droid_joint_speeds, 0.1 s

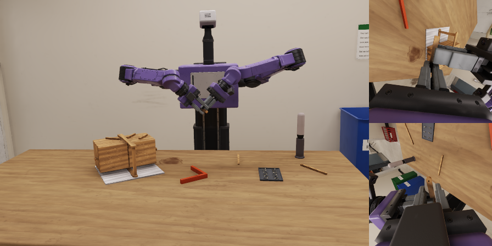R joints 104 39 79 96 -18 -74 45, 471 -6 1043, -24 66 -71, 24 -66 -71, 24. L joints 122 47 65 127 -67 -38 -75, 433 -3 1042, 24 -67 -71, 24 -66 71, 9. Torso joints 736. Base. Camera 2032 111 1324, -97 -13 -21, -12 99 -4

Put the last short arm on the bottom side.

[0.00, 0.00, 0.00, 0.00, 0.00, 0.00, 0.00, 1.00, 0.00, 0.00, 0.00, 0.00, 0.00, 0.00, 0.00, 1.00, 0.000, 0.000, 0.000, 0.00]
